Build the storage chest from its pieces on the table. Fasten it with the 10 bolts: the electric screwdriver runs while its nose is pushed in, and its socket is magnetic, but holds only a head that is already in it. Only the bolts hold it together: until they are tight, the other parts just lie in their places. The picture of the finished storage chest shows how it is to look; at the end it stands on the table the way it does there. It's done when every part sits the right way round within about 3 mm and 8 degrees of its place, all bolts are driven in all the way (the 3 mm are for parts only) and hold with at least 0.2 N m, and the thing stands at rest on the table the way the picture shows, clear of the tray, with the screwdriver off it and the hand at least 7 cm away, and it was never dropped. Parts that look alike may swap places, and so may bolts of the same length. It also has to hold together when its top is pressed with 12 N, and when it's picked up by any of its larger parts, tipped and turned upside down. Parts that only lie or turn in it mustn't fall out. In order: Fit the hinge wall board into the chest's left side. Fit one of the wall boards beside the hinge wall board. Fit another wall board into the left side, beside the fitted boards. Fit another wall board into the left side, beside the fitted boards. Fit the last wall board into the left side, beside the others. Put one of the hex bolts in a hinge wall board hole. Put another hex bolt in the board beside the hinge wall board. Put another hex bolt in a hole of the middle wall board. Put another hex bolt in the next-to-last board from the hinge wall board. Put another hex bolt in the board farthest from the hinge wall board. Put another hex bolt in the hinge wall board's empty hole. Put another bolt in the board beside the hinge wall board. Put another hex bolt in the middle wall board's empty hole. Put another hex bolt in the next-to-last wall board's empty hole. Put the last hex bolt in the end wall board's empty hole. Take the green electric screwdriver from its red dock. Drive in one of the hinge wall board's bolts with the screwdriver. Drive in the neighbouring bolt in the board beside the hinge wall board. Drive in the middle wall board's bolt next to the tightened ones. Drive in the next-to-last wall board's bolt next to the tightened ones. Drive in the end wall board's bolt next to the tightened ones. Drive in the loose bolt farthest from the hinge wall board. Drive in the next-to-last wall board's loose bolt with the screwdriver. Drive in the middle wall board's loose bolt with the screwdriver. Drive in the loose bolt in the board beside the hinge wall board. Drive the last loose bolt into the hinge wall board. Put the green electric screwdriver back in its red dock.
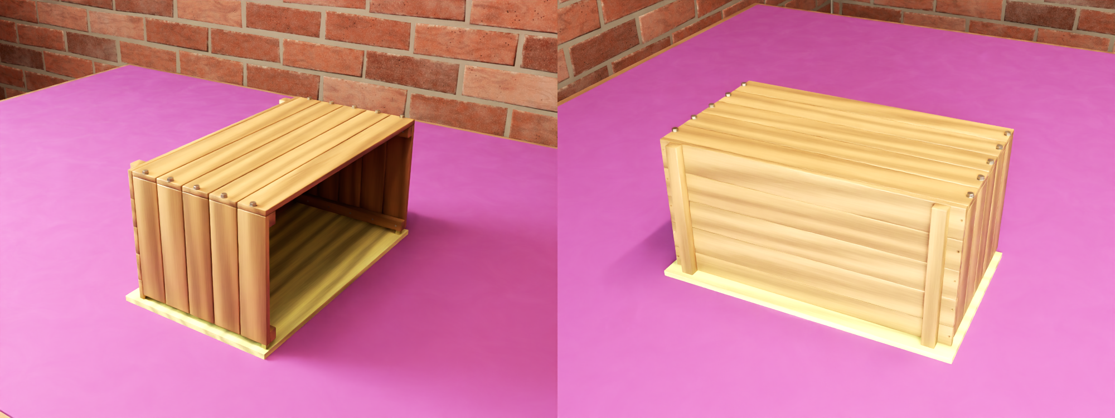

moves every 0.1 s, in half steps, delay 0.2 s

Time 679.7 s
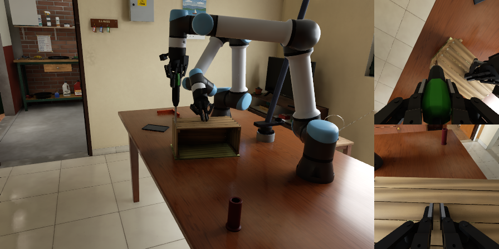C519 R523601565515564425402500480010 L488558549496600503563500578033

L500508500
L500510500
R500506500
hold
